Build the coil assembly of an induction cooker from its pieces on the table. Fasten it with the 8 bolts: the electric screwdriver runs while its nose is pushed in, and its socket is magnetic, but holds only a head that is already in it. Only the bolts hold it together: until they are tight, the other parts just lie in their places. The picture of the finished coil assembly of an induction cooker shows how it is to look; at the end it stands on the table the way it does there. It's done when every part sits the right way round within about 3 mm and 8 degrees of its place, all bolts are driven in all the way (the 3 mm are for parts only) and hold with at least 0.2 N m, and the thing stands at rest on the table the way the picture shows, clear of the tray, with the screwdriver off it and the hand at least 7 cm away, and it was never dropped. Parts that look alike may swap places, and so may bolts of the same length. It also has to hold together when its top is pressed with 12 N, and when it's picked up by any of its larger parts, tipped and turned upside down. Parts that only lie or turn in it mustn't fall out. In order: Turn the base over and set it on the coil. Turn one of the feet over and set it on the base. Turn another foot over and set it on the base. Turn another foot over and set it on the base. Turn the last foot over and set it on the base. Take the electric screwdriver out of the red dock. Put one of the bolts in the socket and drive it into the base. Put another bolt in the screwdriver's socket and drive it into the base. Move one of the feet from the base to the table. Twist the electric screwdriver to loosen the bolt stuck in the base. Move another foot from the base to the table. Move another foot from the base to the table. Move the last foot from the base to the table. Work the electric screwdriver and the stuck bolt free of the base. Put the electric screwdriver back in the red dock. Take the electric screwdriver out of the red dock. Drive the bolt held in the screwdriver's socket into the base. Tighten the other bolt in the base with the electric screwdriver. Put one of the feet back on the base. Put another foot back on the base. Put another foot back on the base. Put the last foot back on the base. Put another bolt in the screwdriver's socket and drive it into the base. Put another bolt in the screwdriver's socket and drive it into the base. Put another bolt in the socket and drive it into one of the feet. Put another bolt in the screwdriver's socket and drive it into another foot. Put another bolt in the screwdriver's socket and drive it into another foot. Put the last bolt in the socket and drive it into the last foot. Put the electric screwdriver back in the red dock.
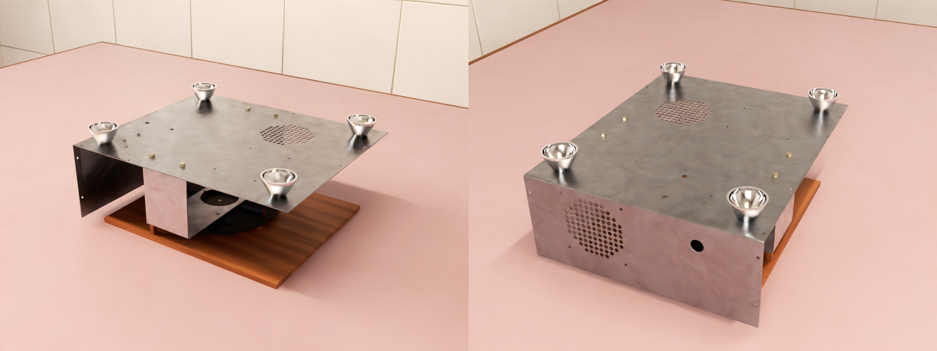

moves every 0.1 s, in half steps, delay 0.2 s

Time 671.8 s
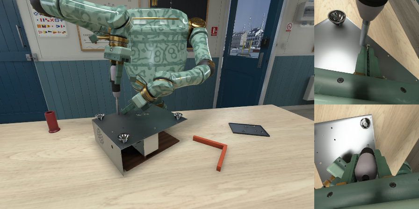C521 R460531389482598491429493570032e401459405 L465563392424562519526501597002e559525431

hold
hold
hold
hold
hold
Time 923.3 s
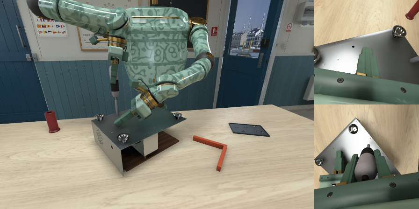C521 R458531392482598490476505597031e398461406 L465562364419557486482500598000e555516425

hold
hold
L499502503
L499510503
L498516501
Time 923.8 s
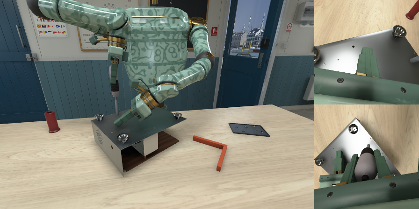C521 R458531392482598490476505597031e398461406 L465563364419557485482500598000e555516425

L500518500
L502522503
L505526504
L505528504
hold
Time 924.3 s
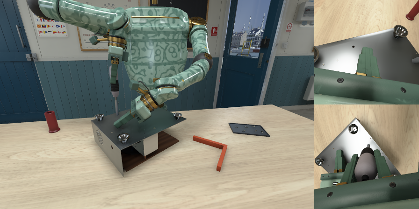C521 R458531392482598490476506597031e398462406 L464564363418555485482501598000e554517426

hold
hold
hold
hold
L504530502
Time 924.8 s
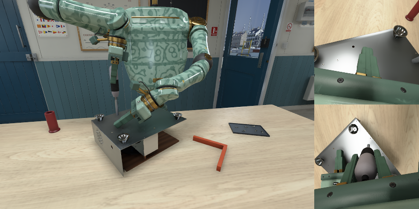C521 R458531392482598490476506597031e398462406 L464564363418555485482501598000e554517426

hold
L505528504
hold
hold
hold
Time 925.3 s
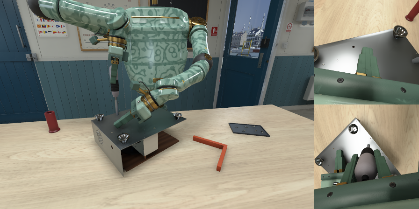C521 R458531392482598490476506597031e398462406 L464564363418555485482501598000e554517426

hold
hold
hold
hold
hold
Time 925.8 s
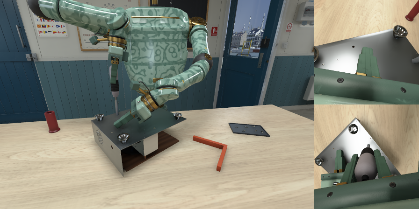C521 R458531392482598490476506597031e398462406 L464564363418555485482501598000e554517426

hold
Le470532527
hold
hold
hold
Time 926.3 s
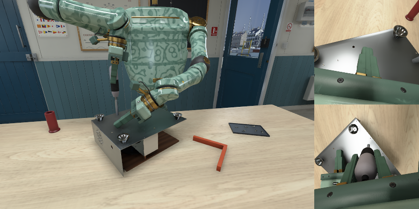C521 R458531392482598490476506597031e398462406 L464564363418555485482501598000e551521430

hold
L505530504
hold
hold
hold
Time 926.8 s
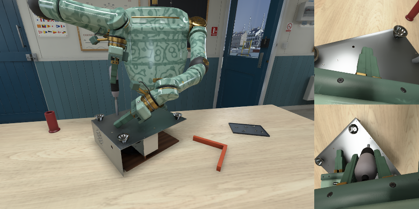C521 R458531392482598490476506597031e398462406 L464564363418555485482501598000e551521430

hold
hold
hold
hold
hold
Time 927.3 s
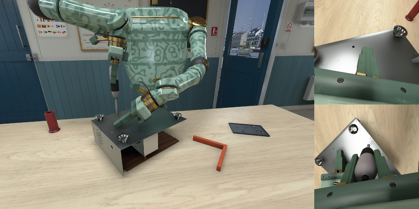C521 R458531392482598490476505597031e398462406 L464564363418555485482501598000e551521430

hold
hold
hold
hold
hold
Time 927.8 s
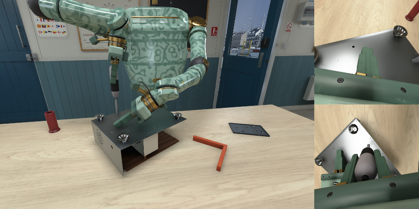C521 R458531392482598490476506597031e398462406 L464564363418555485482501598000e551521430

hold
hold
hold
hold
hold
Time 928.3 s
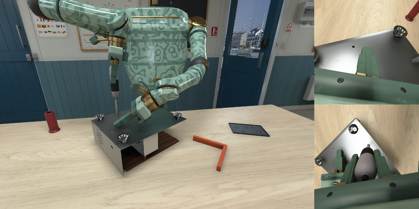C521 R458531392482598490476506597031e398462406 L464564363418555485482501598000e551521430

hold
hold
hold
hold
hold
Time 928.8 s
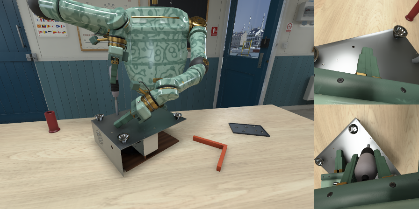C521 R458531392482598490476506597031e398462406 L464564363418555485482501598000e551521430

hold
hold
hold
hold
hold
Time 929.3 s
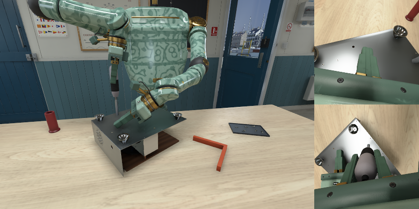C521 R458531392482598490476506597031e398462406 L464564363418555485482501598000e551521430

hold
hold
hold
hold
hold
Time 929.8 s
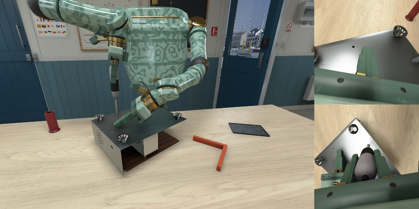C521 R458531392482598490476506597031e398462406 L464564363418555485482501598000e551521430

hold
hold
hold
hold
hold
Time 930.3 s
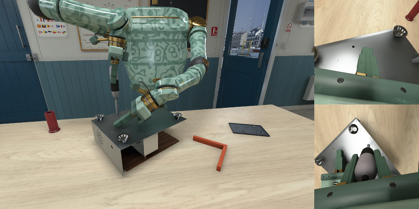C521 R458531392482598490476506597031e398462406 L464564363418555485482501598000e551521430

hold
hold
hold
hold
hold
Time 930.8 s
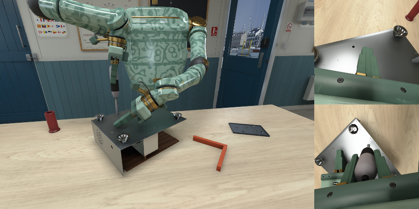C521 R458531392482598490476506597031e398462406 L464564363418555485482501598000e551521430

hold
hold
hold
hold
hold
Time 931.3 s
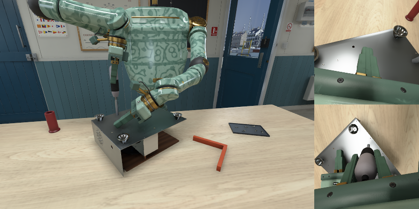C521 R458531392482598490476506597031e398462406 L464564363418555485482501598000e551521430

hold
hold
hold
hold
hold
